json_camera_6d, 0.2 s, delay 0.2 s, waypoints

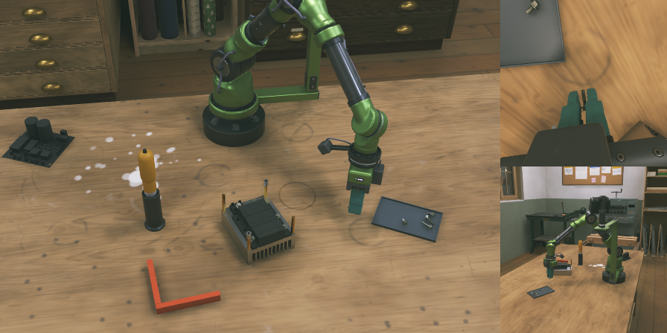R 238 88 1426, -3 82 57, -27 55 -79, 11. Camera 1070, 0 -75 -66
{"arm": {"position": [0.238, 0.088, 1.426], "rotation": [0.963, 0.180, -0.201, -0.268, 0.546, -0.793], "gripper": 0.011}}

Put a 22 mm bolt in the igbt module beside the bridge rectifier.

{"arm": {"position": [0.207, 0.080, 1.429], "rotation": [0.989, 0.133, -0.060, -0.126, 0.567, -0.814], "gripper": 0.000}}
